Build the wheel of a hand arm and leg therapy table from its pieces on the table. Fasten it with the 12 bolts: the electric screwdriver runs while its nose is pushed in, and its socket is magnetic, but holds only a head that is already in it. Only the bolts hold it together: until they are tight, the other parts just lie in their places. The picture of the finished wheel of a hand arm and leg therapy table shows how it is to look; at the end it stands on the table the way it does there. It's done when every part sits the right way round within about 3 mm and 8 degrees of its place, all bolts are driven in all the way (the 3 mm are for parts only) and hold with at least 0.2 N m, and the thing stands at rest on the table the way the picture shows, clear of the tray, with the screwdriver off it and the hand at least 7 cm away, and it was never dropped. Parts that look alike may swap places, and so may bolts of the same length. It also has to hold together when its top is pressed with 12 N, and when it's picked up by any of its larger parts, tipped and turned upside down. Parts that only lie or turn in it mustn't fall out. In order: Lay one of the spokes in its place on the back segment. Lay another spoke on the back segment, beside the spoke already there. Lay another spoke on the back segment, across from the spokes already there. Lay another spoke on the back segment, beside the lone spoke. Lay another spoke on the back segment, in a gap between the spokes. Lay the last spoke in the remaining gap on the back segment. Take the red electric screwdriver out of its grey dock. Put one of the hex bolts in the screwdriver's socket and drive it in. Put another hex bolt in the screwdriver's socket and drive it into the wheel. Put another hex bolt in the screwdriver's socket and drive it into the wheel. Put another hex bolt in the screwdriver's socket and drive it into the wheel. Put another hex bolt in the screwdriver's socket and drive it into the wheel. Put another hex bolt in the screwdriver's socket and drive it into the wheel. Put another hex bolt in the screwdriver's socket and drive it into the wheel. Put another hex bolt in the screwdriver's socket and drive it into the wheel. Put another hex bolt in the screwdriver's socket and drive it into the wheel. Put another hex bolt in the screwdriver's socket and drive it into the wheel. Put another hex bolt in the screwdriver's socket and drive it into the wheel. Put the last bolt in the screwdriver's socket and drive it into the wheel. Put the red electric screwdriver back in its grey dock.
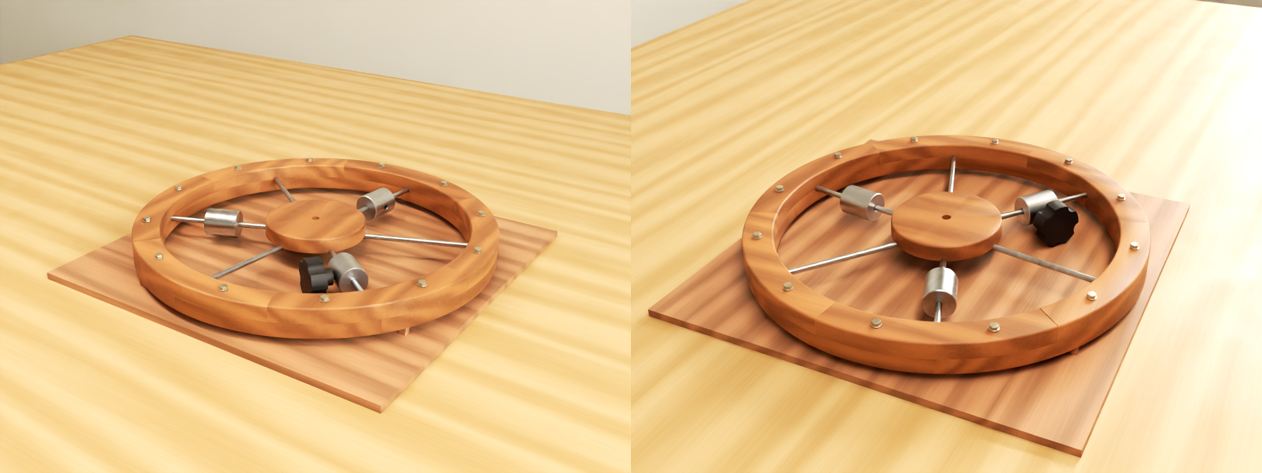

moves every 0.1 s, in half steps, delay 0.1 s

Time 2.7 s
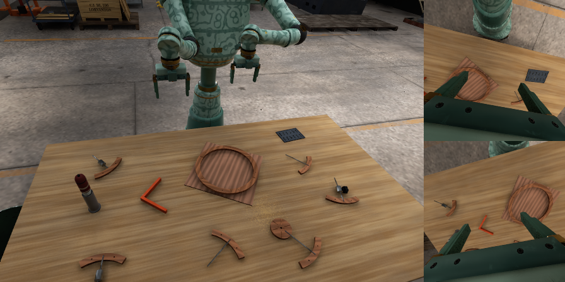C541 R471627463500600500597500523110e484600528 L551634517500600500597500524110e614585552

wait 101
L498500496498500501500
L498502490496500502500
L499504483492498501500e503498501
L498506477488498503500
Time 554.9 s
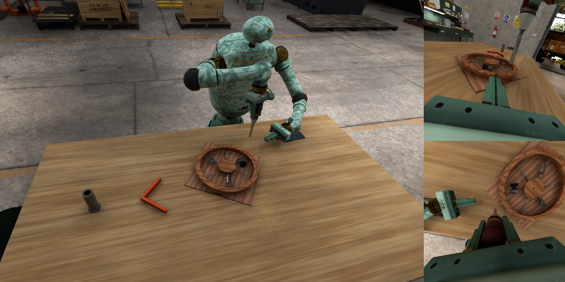C541 R571659482505600492416500445035e497615481 L588699484417509445444500583002e661692581

R575480505499536498500
R564488506499526498500
R550500504499516498500
R535508504500508500500
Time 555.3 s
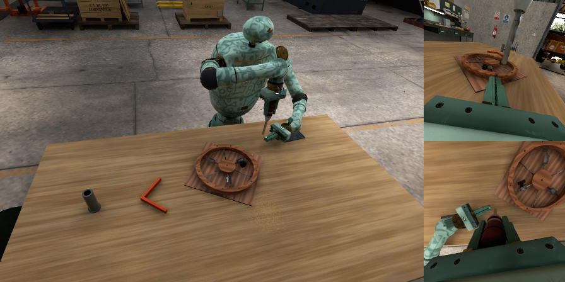C541 R585657483504600491407500464035e512613480 L588699484417509445444500583002e661692581

R521508503
R510504502
R501500502499500498500
hold
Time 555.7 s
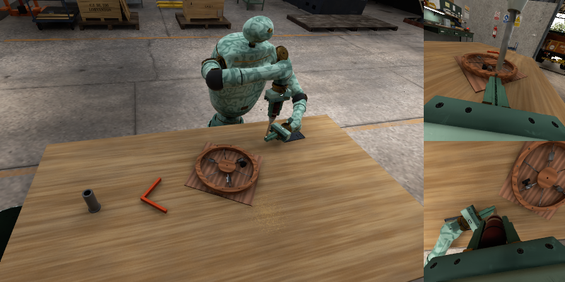C541 R588659483503599491406500465035e515614480 L588699484417509445444500583002e661692581

hold
hold
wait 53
R501500502
R501504502
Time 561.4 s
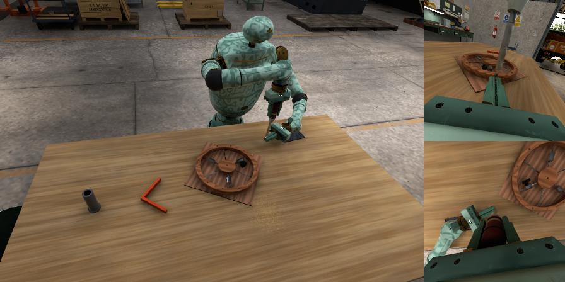C541 R588659483504599491406500465035e515614480 L588699484417509445444500583002e661692581

R500508500
R500508500
R499506503
R499502503
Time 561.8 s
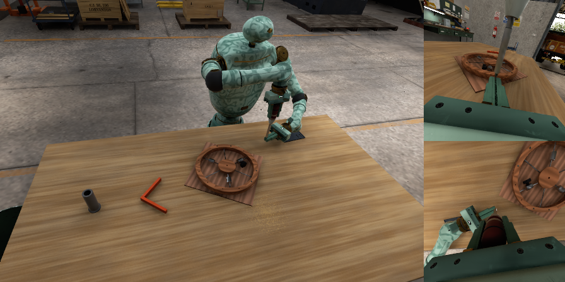C541 R588661483504599491406500465035e515615480 L588699484417509445444500583002e661692581

R499500503500494500500
R501500502500484500500
R501500502500476500500
R501498502500472500500 L498496501
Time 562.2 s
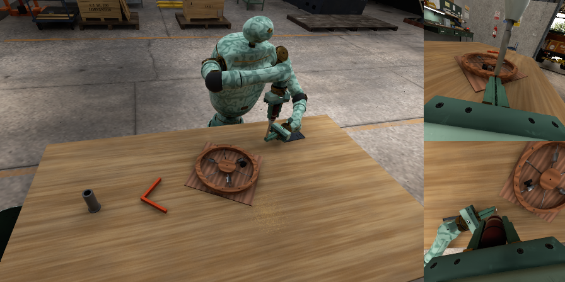C541 R588662483504599491409500458035e515616480 L588699484417509445444500583002e661692581

R502498504500472500500
R502498504500472500500
R501500502499472498500
R497498499501472497500
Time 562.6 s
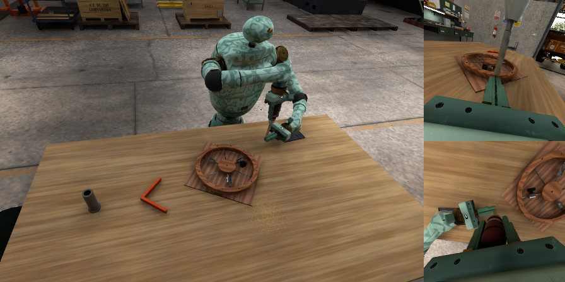C541 R589662483506600492420499439035e514615480 L588699484417509445444500583001e661692581

R496498500500472500500
R498498501500472500500
R501498502500472500500
R501496502500472500500
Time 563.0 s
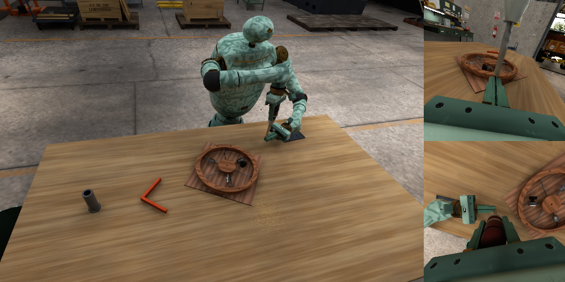C541 R589662483508600494435501424035e512615480 L587699484417509445444500583002e661692581

R501496502498472501500
R501498502498472501500
R501498502500472500500
R499498503499472498500
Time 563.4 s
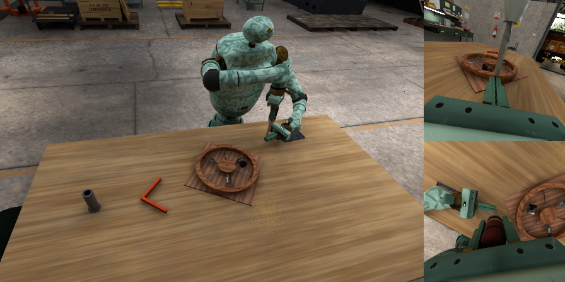C541 R589662484509600495451500413035e512615480 L587699484417509445444500583001e661692581

R499498503499472498500
R501498502500472500500
R501498502500472500500
R501498502499472498500
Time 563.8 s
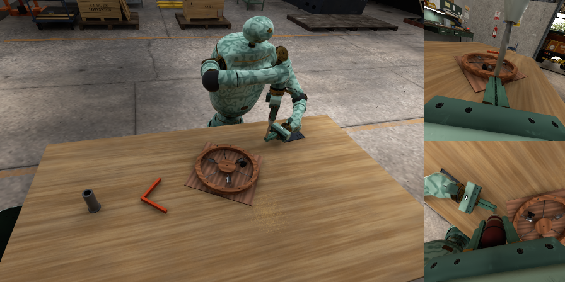C541 R589662484510600498471501404035e512615480 L587699484417509445444500583002e661692581

R499498503499472498500
R499498503500472500500
R501500502500472500500
R501498502500472500500
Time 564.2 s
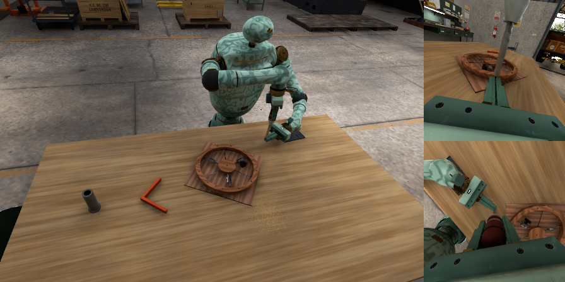C541 R589662484510599500495501400035e511615480 L588699484417509445444500583001e661692581

R499498503499474498500
R499498503499478498500
R500500500500484500500
R500500500
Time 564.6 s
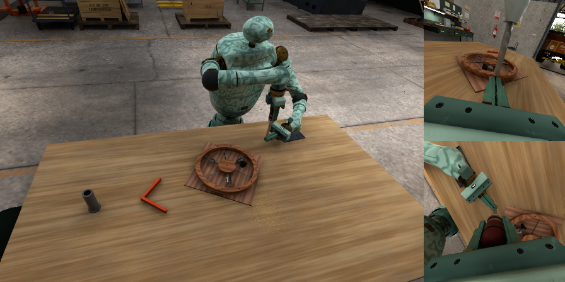C541 R589662484510599502513501401035e511615480 L587699484417509445444500583001e661692581

hold
hold
hold
hold
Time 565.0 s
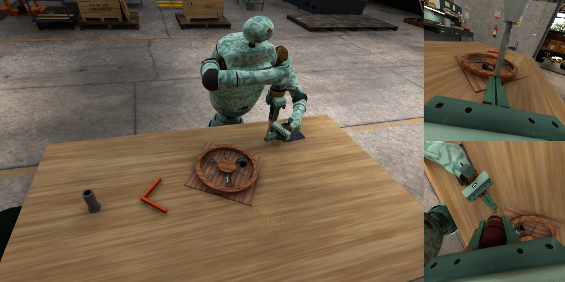C541 R589662484510599502515501401035e511615480 L588699484417509445444500583001e661692581

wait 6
L501498502498500501500
hold
hold
hold
L499498503500500500514
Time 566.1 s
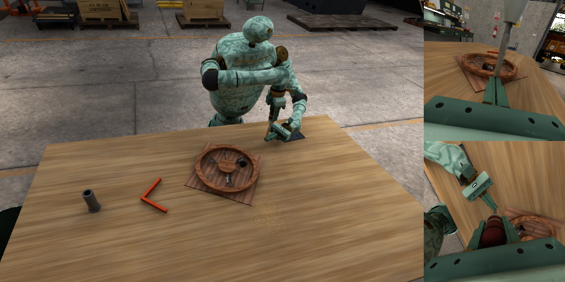C541 R589662484510599503515501401035e511615480 L588699484417509445444500583001e660692581

L499498503500500500509
hold
hold
L503498503502500499500
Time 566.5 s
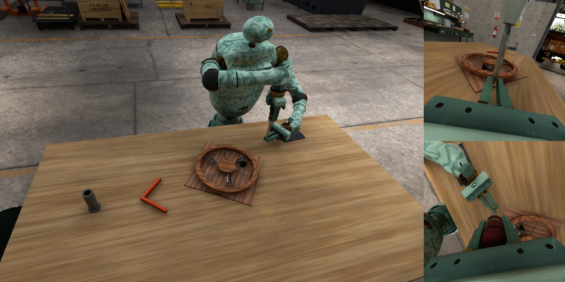C541 R589663484510599502515501401035e511615480 L588699484417509445444500583010e661692581

R496494502 L510498507504500498500
R488494492 L519500513510498498500
R473494479499502498500 L528504522521496493500
R456496465500508500500 L536504530533494490500
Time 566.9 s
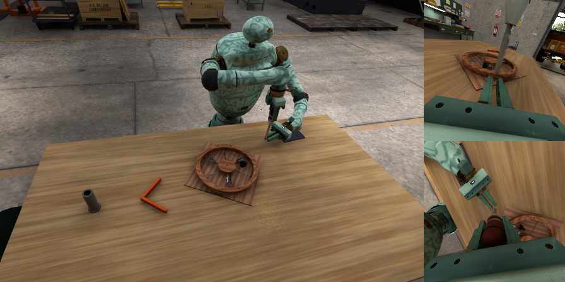C541 R587662483510599502514501401035e508615480 L591699486418513444443496582010e667688583

R440496455500512500500 L541508536544492486500
R432496447498516501500 L544510539552490483500
R426498439498520501500 L548512542555486481500
R424502435500522500500 L547514545553482480500
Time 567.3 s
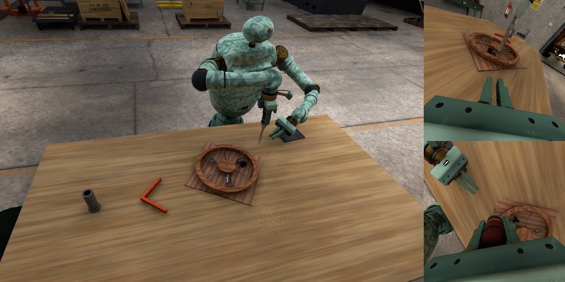C541 R574662472511599500504500400035e495616481 L600701494425540448436476573010e681669583

R422504434500522500500 L549512546553480480500
R419506433500522500500 L551510545552478479500
R417506434500524500500 L551510545551476477500
R419504438499524503500 L549508544548474476500
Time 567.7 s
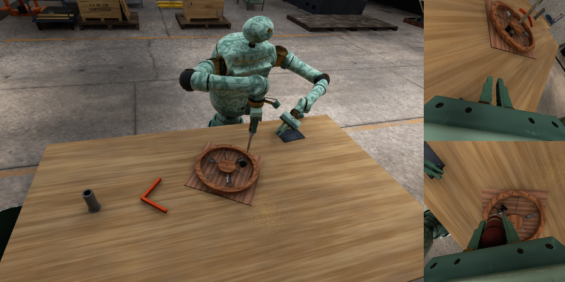C541 R557664457511599499488501401035e483619484 L611704504440568458422462549010e687654584

R421502437499522503500 L549508544546470475500
R420500435498522501500 L551508545542468472500
R418502436498522501500 L552506547541468470500
R420504435500522500500 L552504547539466469500
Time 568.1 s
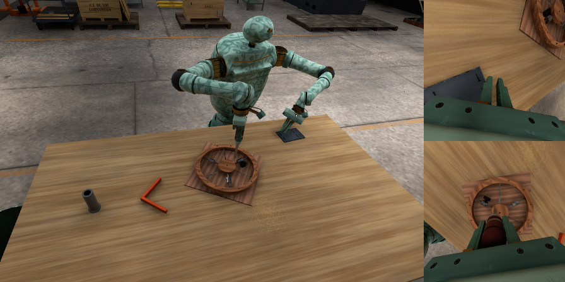C541 R540665443510599497471500404035e476621487 L622706513463589472407467517010e688644582

R422504430500522500500 L552502547538464467500
R427504432498522501500 L549506544534466469500
R429504436498520501500 L543512542529468472500
R436506446498516501500 L534520535522474477500
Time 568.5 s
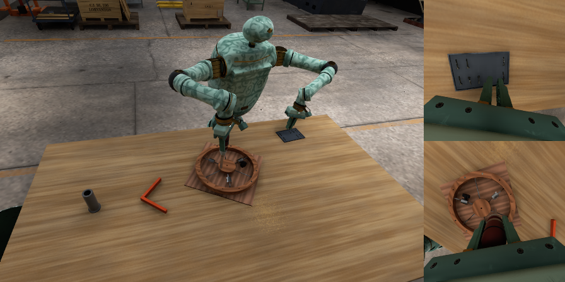C541 R525666429510599496457501410035e475622488 L631707522486598489402485488010e687637580

R446508459498512501500 L523526527516484482500
R461508472 L514528516508492490500
R477506484 L504524509505496496500
R490504493 L499516507
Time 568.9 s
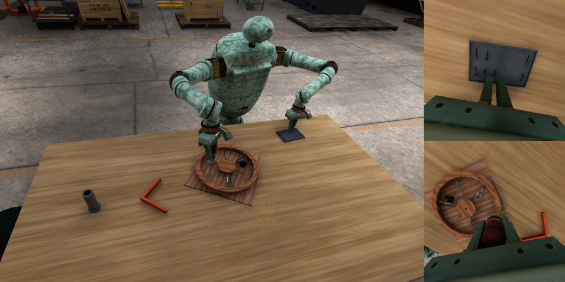C541 R513669419510599495449501414035e476623487 L637712527500600499404500474010e686637577

hold
hold
hold
hold
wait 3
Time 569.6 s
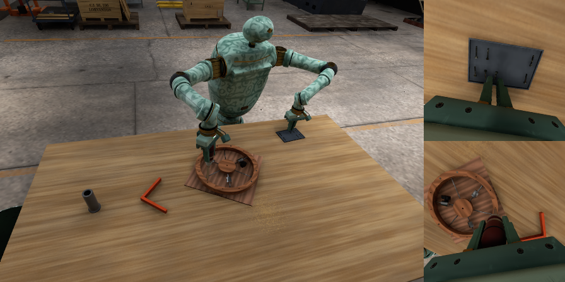C541 R512670418509599495449500414035e476624487 L637714528501600500404501473010e685638577

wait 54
R500498500
R502500499
R504502498
R503502501
R501502502
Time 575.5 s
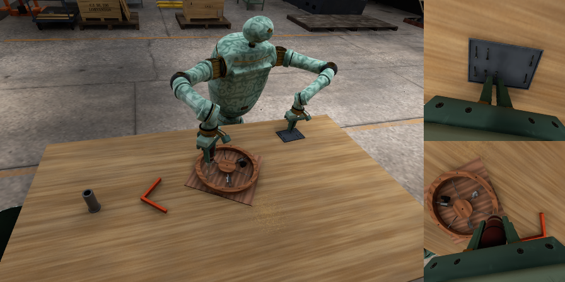C541 R512671418509599495449500414035e477624486 L637714528500600500404501473010e685638577

R501502502
R498500501
R498500501
hold
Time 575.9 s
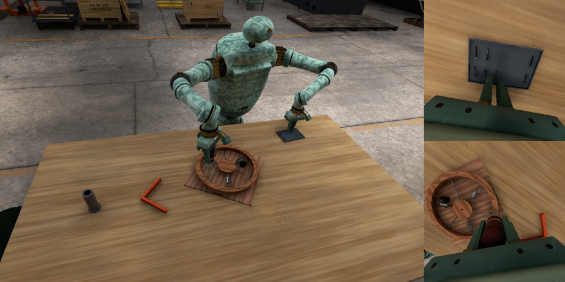C541 R512672418509599495449500414035e477624486 L637714528500600500404501473010e685638577

R501498502
R501498502
R501500502
R501500502
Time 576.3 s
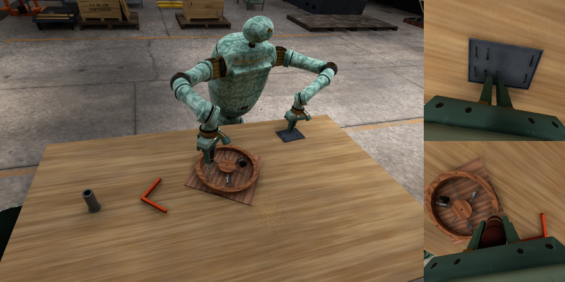C541 R512672418509599495449500414035e477624486 L637714528500600500404501473010e685638577

hold
hold
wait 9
R500498500 L500502500
R500504500 L498508501500502500500
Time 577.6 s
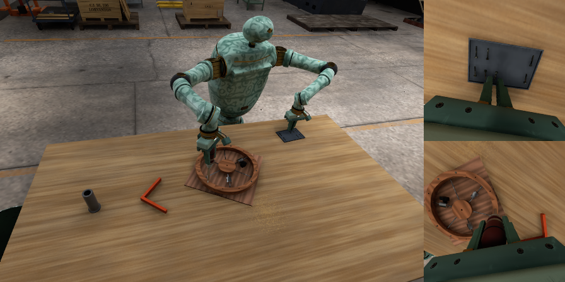C541 R513673418509599495449500414035e477625486 L637714528500600500404501473010e685638576

R498508501 L498512501
R496512502 L498510501
R497512503 L498508501
R499510503 L498508501
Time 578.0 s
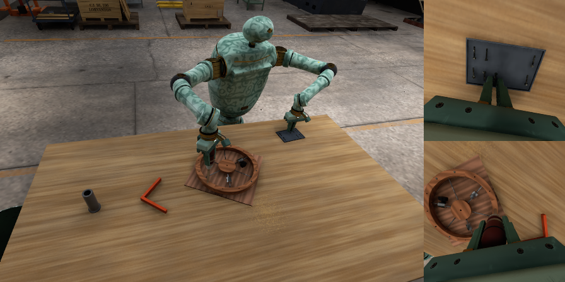C541 R512675418509599495449500414035e477626486 L637717528500600501403501474010e685639576

R501510502 L500508500
R502508499502500504500 L500506500
R503506501 L500502500500502500490
R502504504498500501500
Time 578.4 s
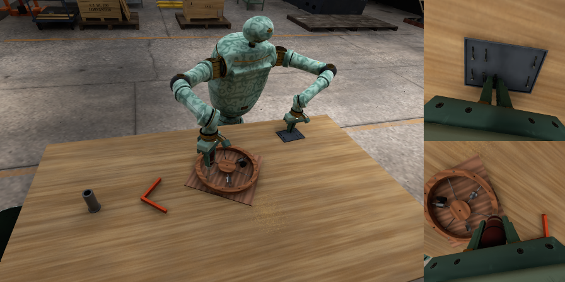C541 R513676418508600495449500414035e477626486 L637718528501600500403501474010e685640576

R498504505497500499500 L498502501500500500500
R494504505498500496500
R493506503500500496500
R494506501502500495500
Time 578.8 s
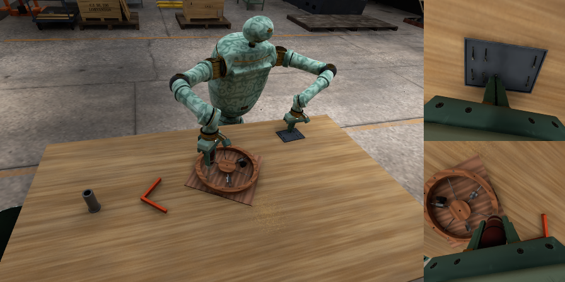C541 R512676419509599493449498414035e475627487 L637718528501600500403501474002e685640576

R497504497504500498500
R500504496506500499500
R503506497505500502500
R504506498503500503500
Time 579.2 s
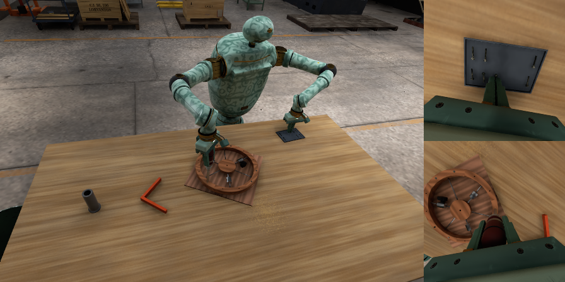C541 R512676418510599495449501414035e477626486 L637718528501600500403501474002e685640576

R504506498502502504500
R504506500
R502506504498500501500
R497506503
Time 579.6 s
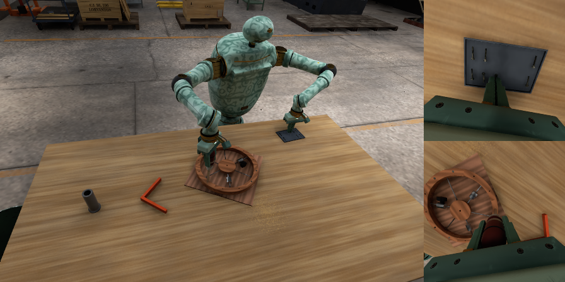C541 R513676417508600496449500414035e478626486 L637718528501600500403501475002e685640576

R495504502500500496500
hold
hold
R501504502500500500500
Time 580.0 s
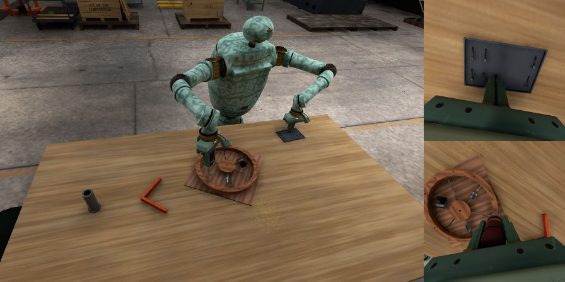C541 R512676418509599495449500414035e477626486 L636718528501600500403501475002e685640576

hold
hold
hold
hold
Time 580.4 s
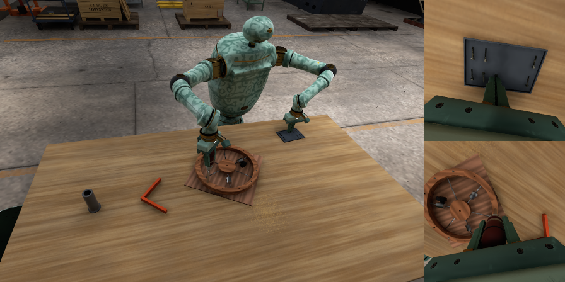C541 R512676418509599494449500414035e476626486 L636718528501600500403501475002e685640576

hold
hold
hold
R498506501 L500496500
L498488501
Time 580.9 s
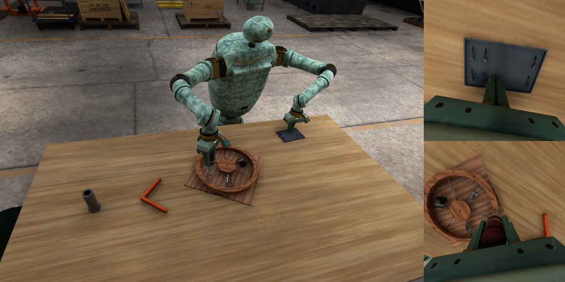C541 R512676418509599494449500414035e476626486 L636718528501600500403501475002e685640576

L493480494495504504500
L485472487492510510500
L474474477486518517500
R498506501 L462478465478528523500
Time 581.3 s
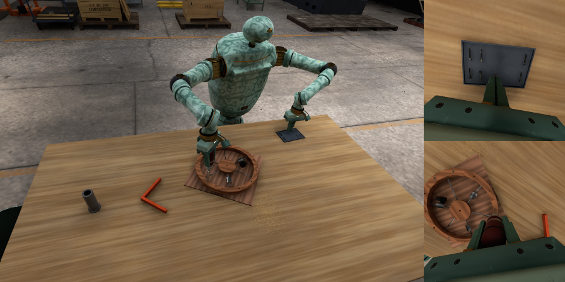C541 R512676418509599494449500414035e476626486 L633713525493600494402492482002e686639578

L450484459471534528500
R498506501 L444488455467536533500e507530516
Re500496500 L441488452462536533500
R498506501 L442484450459534532500
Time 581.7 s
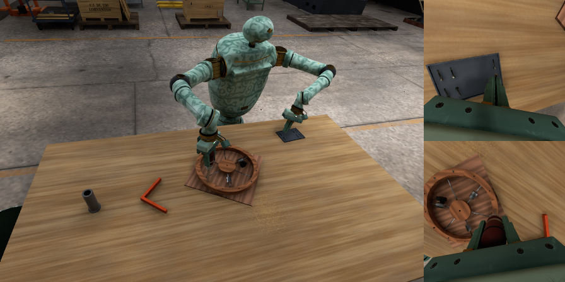C541 R512677418509599494449500414035e476626486 L622710515468592477405470513002e687645580

R498506501 L445482451457534531500
L446484454453532528500
L446484454453530526500
L443484451450528525500
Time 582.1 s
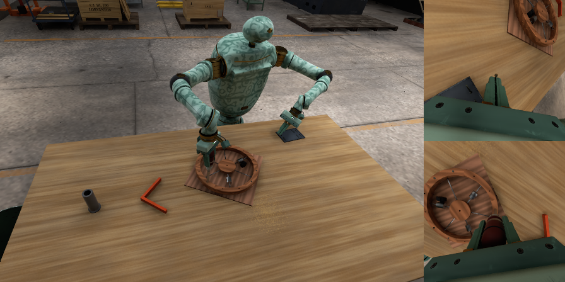C541 R512677418509599494449500414035e476626486 L611707506446575462418462542002e686652582

L442484450447524524500
R498508501 L443484451446522522500
L444482453444520521500
R497508499 L448478453443516519500
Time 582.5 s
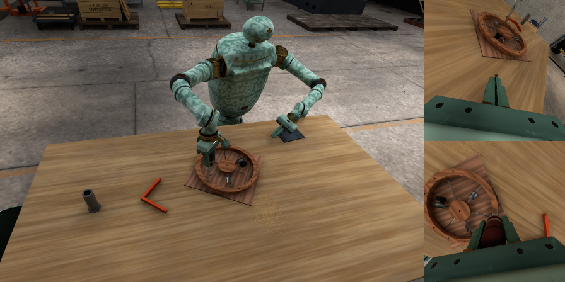C541 R512677418509599494449500414035e476626486 L599703495427547450434472570002e682665581

L453480455445512519500
L457484458451508518500
L467488467460506514500
L477492479472504511500
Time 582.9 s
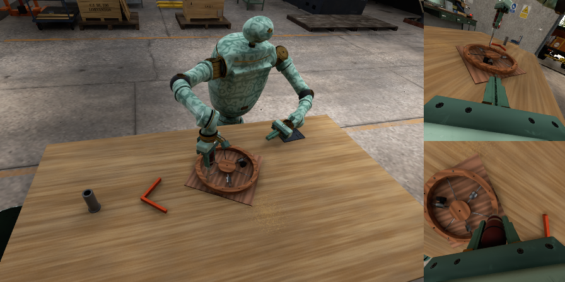C541 R512677418509599495449500414035e476626486 L589699486418517445443493582002e669684580

L487496491485502507500
L494498496495500502500
hold
hold
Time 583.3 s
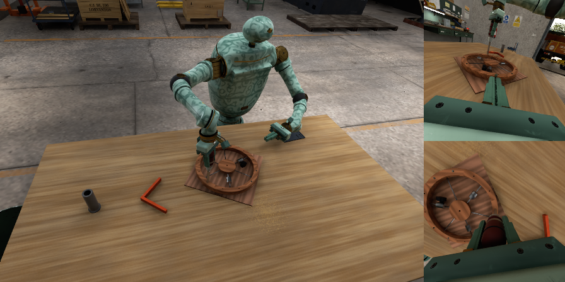C541 R512677418509599495449500414035e476626486 L587698484417509445444500583002e661691580

R499506503 L498500501
hold
hold
hold
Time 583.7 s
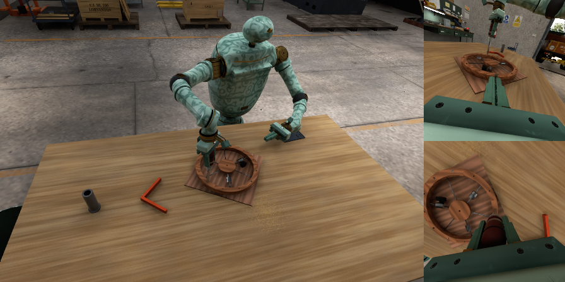C541 R512677418509599494449500414035e476626486 L587698484417509445444500583002e661691580

R498508501
hold
hold
hold
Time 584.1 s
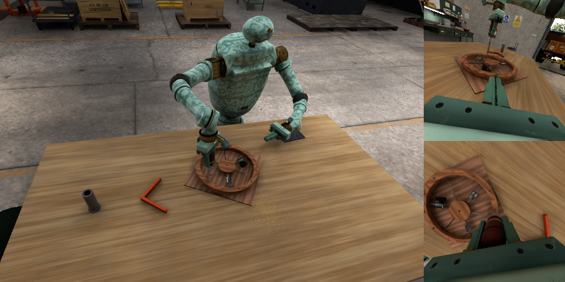C541 R512677418509599494449500414035e476626486 L587698484417509445444500583002e661691580

hold
hold
hold
hold
